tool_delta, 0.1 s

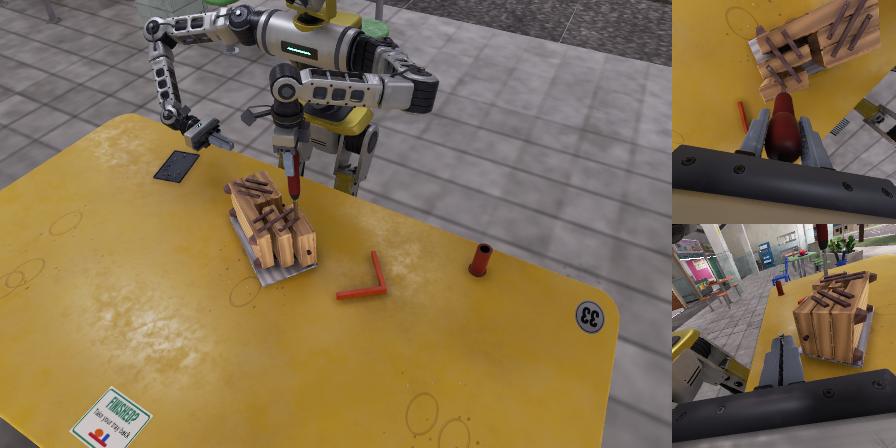R -320 849 1116, 87 14 -47, -48 4 -88, 2. L -102 687 832, -1 100 -1, 14 1 99, 34. Base. Camera 1008, 0 73 68, 100 0 0

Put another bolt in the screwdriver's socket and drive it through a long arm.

R504501503500503496499 L500499507500501500466 B500500500
